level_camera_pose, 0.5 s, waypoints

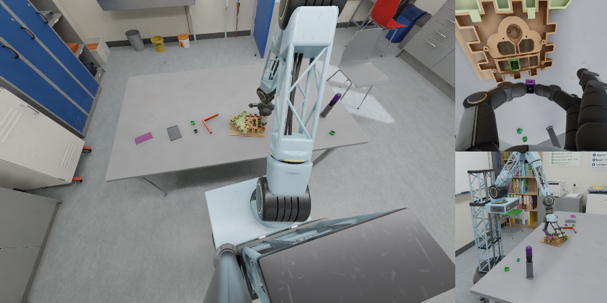R 255 799 710, 19 96 22, 18 -25 95, 12, tips 0 -20 158, 30 97 176, 0 15 160, -30 95 176. Base. Camera 879, 0 88 48, 100 0 0
R564700428519596522518475595012t500500500i500500500m500500500r500500500 B500500500

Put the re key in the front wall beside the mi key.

R554702426524593527508470595000t500504498i500498501m500494498
